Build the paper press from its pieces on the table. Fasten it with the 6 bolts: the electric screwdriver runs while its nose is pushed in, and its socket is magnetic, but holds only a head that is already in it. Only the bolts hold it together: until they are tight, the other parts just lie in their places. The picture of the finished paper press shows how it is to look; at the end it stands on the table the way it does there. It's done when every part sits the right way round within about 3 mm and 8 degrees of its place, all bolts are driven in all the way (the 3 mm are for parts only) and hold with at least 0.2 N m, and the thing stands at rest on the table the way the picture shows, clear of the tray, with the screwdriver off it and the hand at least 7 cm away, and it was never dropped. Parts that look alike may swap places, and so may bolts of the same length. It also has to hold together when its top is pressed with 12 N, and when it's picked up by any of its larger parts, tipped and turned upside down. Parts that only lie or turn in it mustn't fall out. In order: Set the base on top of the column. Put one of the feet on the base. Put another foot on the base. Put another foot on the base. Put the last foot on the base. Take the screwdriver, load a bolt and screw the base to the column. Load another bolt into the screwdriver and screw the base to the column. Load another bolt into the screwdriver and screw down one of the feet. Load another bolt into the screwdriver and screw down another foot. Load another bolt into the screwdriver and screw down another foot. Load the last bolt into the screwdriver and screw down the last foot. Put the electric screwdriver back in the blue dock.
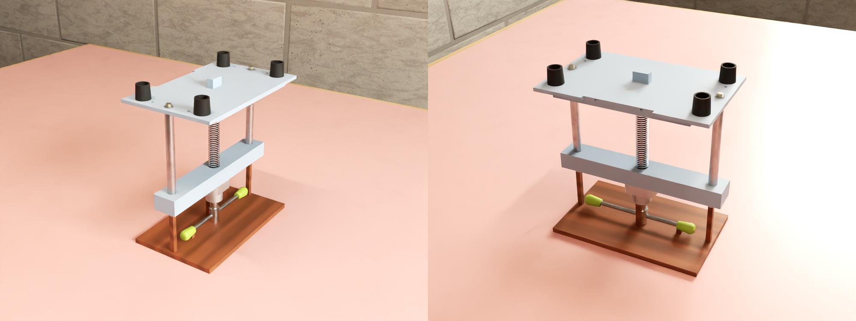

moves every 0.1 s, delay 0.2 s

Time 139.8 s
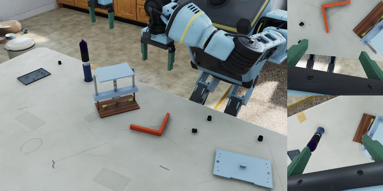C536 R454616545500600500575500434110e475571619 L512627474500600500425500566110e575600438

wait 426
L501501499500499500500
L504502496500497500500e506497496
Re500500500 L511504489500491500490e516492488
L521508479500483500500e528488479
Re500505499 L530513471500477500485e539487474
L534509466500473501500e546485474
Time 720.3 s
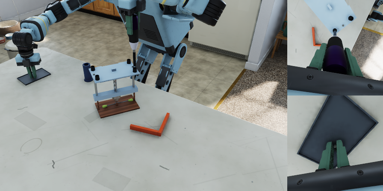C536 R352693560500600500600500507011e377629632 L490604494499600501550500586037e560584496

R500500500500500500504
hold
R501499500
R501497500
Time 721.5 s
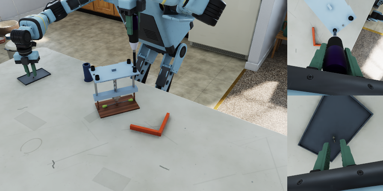C536 R352688556500600500600500507022e378627629 L490604494499600501550500586037e560584496

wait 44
R500501500500500500495
R500503500500501500500
R500507501500502500491
R500510501500502500500
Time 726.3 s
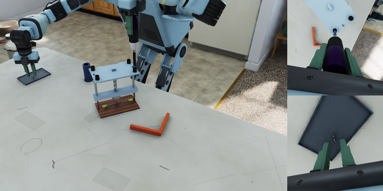C536 R352689556500600500600500507017e378627629 L490604494499600501550500586037e560584496

R501510501
R501507500
R500504499
R500503500
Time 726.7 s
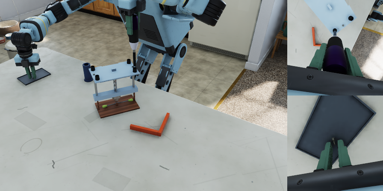C536 R353693556500600500600500505013e379629628 L490604494499600501550500586037e560584496

hold
hold
hold
R500501500
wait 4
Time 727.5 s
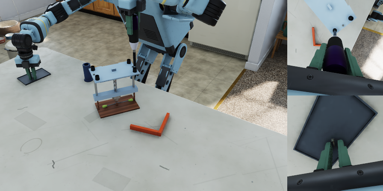C536 R353693556500600500600500505013e379629628 L490604494499600501550500586037e560584496

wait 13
R500501500500500500487
hold
hold
hold
hold
hold
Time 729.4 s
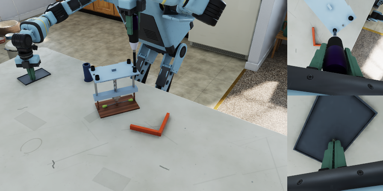C536 R353693556500600500600500505001e379629628 L490604494499600501550500586037e560584496

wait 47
R500500500 L499499501
R500498500 L497498502
R500492500501499500500 L489495508500499500500e494488502
R501483500501497500500 L478492515500497500500e487478503
R507478499504491500500 L469491523500496500500e479472505
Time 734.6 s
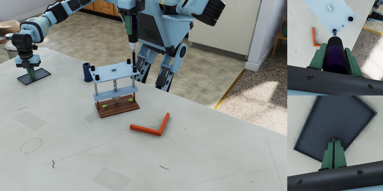C536 R353692556500600501600500506002e379629628 L488603495499600501550500587037e558582497

R513475495507483501500 L463490528500496500500e472472506
R523481494510477502500 L461494529500495500500
R528480491511473504500 L459494530500495501500e461484505
R532486492512471505500 L459501530500495500500
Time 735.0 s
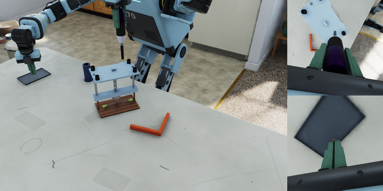C536 R358682554497600509596500528002e379625624 L473600507499600501544500590037e546572499

R533487491511470506500 L460507529500495500500
R534490491510470507500 L466515524500496500500e468499506
R534490490509471509500e508492483 L475519518500496501500
R535492490509472510500 L487516511
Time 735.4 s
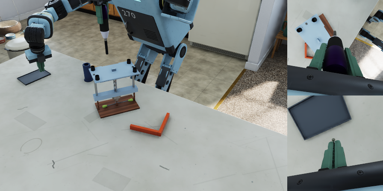C536 R372677550481596521574500567002e382621616 L456603519499600501537500593037e529569501

R534491489507471510500 L495508504
R533495490506471511500e508485485 L499503499500499500500
R532495490505471512500
R531494490503471512500 L500499500
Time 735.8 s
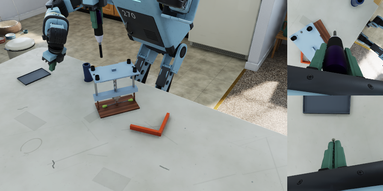C536 R387673546457588517538500593002e386617609 L452608521498600501535500594037e526570502

R532494490502471511500
R532494490500471512500e508489489
R531493489499471512500
R531493489498471512500
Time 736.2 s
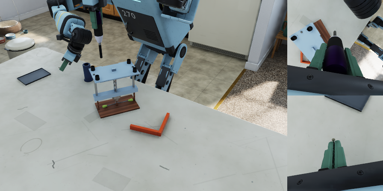C536 R401671541438578496494500600002e390612604 L452608521498600501534500594037e526570502

R532494490496471512500
R532494490495471511500
R531493489494471510500
R530493489492471510500
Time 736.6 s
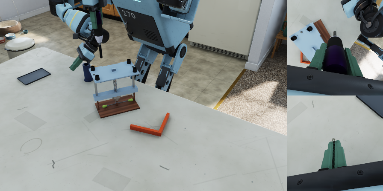C536 R415668536433565463452500588002e393608600 L452608521498600501534500594037e526570502

R530492488491471509500
R531492487491471508500e498494501
R532492487490470507500
R531492487489470506500
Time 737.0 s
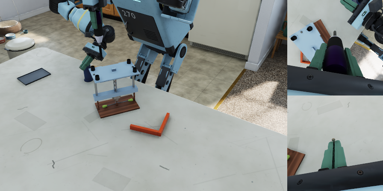C536 R428665531449550430419500559002e393604600 L452608521498600501534500594037e526570502

R531490487488470504500
R531488487487471502500
R531486488487471501500e492494508
R527484488488472501500
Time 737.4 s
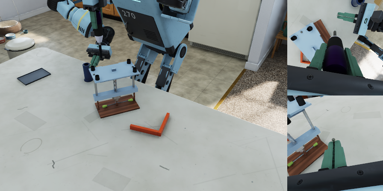C536 R442660525483532407402500518002e391602602 L452608521498600501534500594037e526570502

R521483490489474500500
R513486494492481499500
R506491497496490499500
R502495498498496499500
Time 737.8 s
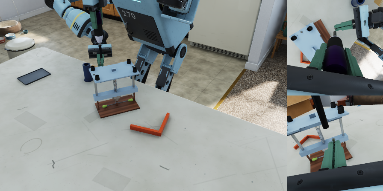C536 R452654521519517403402500481002e387600606 L452608521498600501534500594037e526570502

R501497499499498499500
hold
hold
hold
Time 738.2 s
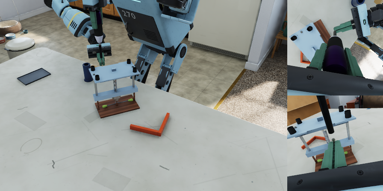C536 R453652521523515404403500477002e386601607 L452608521498600501534500594037e526570502

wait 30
L500499500
L500500500
L500503500
L500507500
L500510500
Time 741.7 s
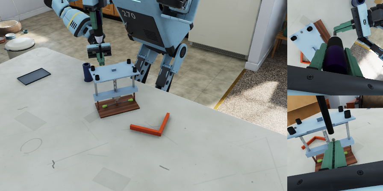C536 R452652521523515404403500477002e386601607 L452609521498600501534500594037e526571502

R500499500 L500510500
L501508500
L501506500
hold
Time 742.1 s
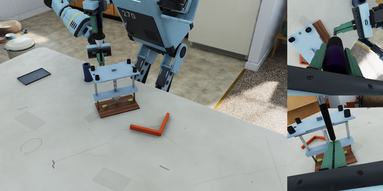C536 R452653521523516404403501477002e386600607 L452613521498600501534500594037e526573501

L500502500
R501497500498499500500 L500499500
L501497500
R500498500499500500500
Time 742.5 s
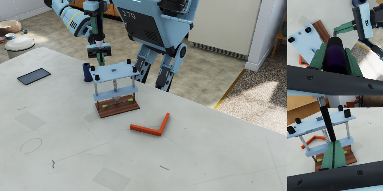C536 R453653521523516404403500477001e386600607 L452613521498600501534500594037e526573501

hold
hold
L500500500
hold
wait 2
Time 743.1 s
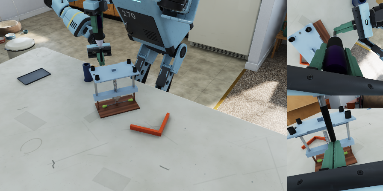C536 R453652521523515404403500476001e386600607 L452613521498600501534500594037e527573501

hold
hold
hold
hold
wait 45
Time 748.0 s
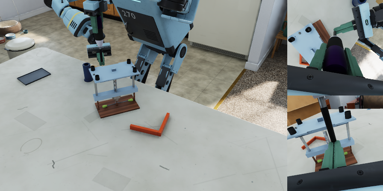C536 R453652521523515404403500477001e386601607 L452613521498600501534500594037e527573501

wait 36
R500500500500500500514
R500501500
hold
hold
hold
R500500501 L500497500
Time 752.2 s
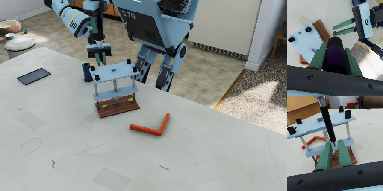C536 R453653521523515404403500477015e386601607 L452613521498600501534500594037e527573501

R500500503 L500496500
R496497507500501500504e497494503 L503491499500501500500
R490493512500502500506 L507484498500502500500e506492502
R481488516500503500500 L517479495500503500500
R469484518500504500505 L530478492500505500500
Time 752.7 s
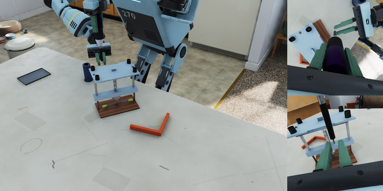C536 R451652523522515404403500477020e384599609 L453611521499600501535500593037e528571501

R460485520500505500500e475494541 L540481489500506500500
R455488520500506500505e473503550 L546485487500507500500
R452490520500507500500 L545490487500507500500
R451492520500506500505e481504553 L541494489500506500500
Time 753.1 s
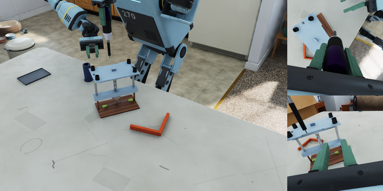C536 R437646531516515402401500484030e374596626 L467602517498600501542500591037e542571499

R451496521500506500500 L531499492500505499500
R450498522500507500504 L516500496
R450500521500507500500 L506500499
R449502520500506500500e496511550
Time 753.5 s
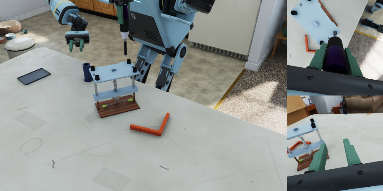C536 R416643540506515401400500494040e368597648 L483601512498600501550500587037e555574499

R451504520499506500500 L501499500500501500500e502498501
R452507520499507500500
R456510519500506500500
R463516517501505500500
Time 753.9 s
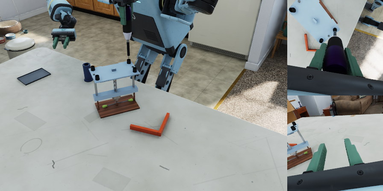C536 R394644549496515401400500504040e367602668 L484601512498600501551500586037e556574499

R474514512500504500500
R486508506
R495503502500501500500
R498501501
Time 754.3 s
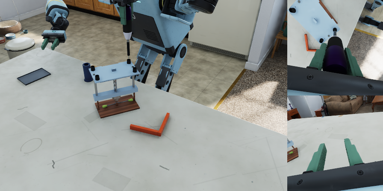C536 R380650556490515402401500510040e368605676 L484601512498600501551500586037e556574499

L500499500
hold
hold
R500500500
hold
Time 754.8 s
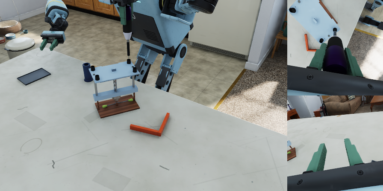C536 R379650556489515402401500511040e368605676 L484601512498600501551500586037e555574499

hold
hold
hold
hold
hold
R500500500
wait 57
L500500500
L500502500
L500504501
L500504501
L500504500
L500504500
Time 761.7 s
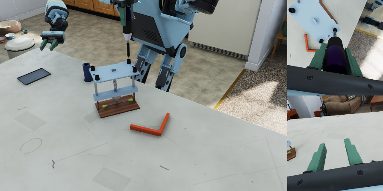C536 R379650556489515402401500511040e368605676 L483602512498600501551500586037e556575499

L500504500
L500504500
L500504500
L500503501
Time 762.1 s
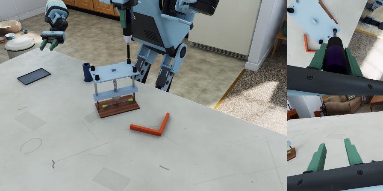C536 R379650556489515402401500511040e368605676 L483605512499600501551500586037e556576498

L500503501
L500503500
L500504500
L500504500
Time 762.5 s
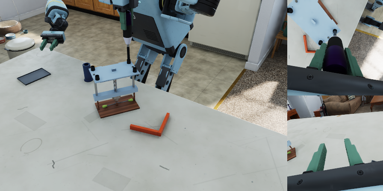C536 R379650556489515402401500511040e368605676 L483607512498600501551500586037e556577498

L500505500
hold
hold
hold
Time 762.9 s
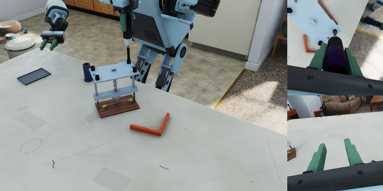C536 R379650556489515402401500511040e368605676 L483608512498600501551500586037e556577498

L499503500
hold
hold
L500504500
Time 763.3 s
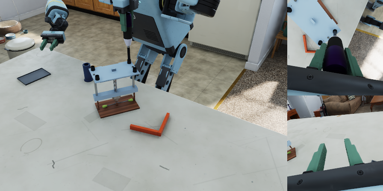C536 R379650556489515402401500511040e368605676 L484608512499600501551500586037e556577498

hold
L499503500
hold
hold
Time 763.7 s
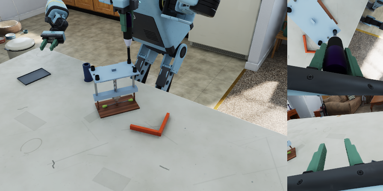C536 R379650556489515402401500511040e368605676 L484608512499600501551500586037e556577498

hold
L499504499
hold
hold
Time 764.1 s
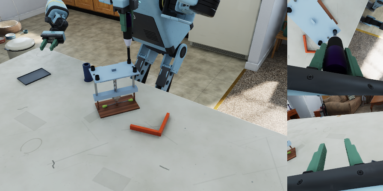C536 R379650556489515402401500511040e368605676 L483608512499600501551500586037e556577498

hold
L500503500
hold
hold
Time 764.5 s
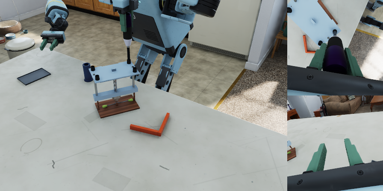C536 R379650556489515402401500511040e368605676 L483608512499600501551500586037e556577498

hold
L499504500
hold
hold
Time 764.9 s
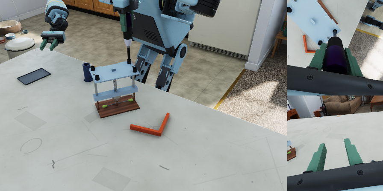C536 R379650556489515402401500511040e368605676 L483608512499600500551500586037e556577498

hold
hold
hold
hold
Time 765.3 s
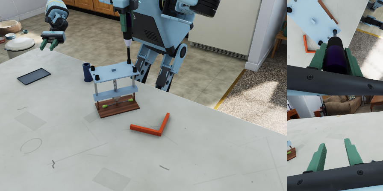C536 R379650556489515402401500511040e368605676 L483608512499600501551500586037e556577498

hold
hold
hold
hold
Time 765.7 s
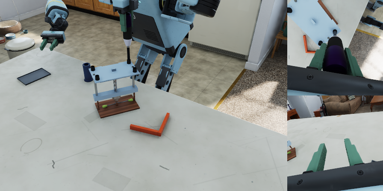C536 R379650556489515402401500511040e368605676 L483608512499600501551500586037e556577498

hold
hold
hold
hold
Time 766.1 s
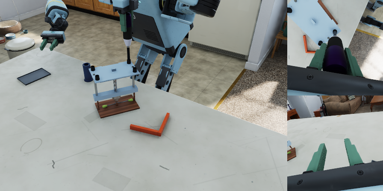C536 R379650556489515402401500511040e368605676 L483608512499600501551500586037e556577498

hold
hold
hold
hold
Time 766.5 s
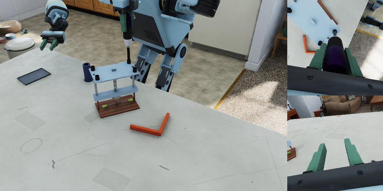C536 R379650556489515402401500511040e368605676 L484608512499600501551500586037e556577498

hold
hold
hold
hold
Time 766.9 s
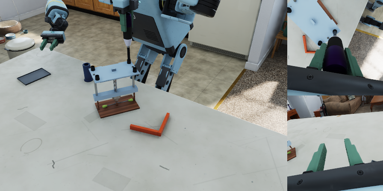C536 R379650556489515402401500511040e368605676 L484608512499600501551500586037e556577498

hold
hold
hold
hold
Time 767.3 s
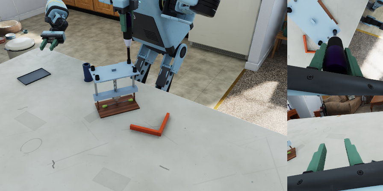C536 R379650556489515402401500511040e368605676 L483608512499600501551500586037e556577498

hold
hold
hold
hold
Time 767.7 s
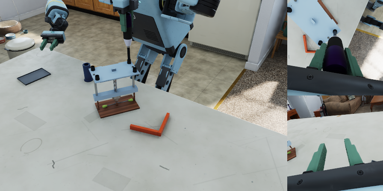C536 R379650556489515402401500511040e368605676 L483608512499600501551500586037e556577498

hold
hold
hold
hold
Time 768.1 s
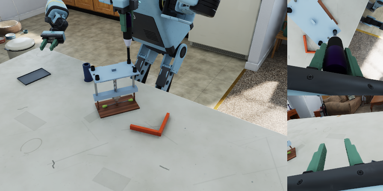C536 R379650556489515402401500511040e368605676 L483608512499600501551500586037e556577498

hold
hold
hold
hold
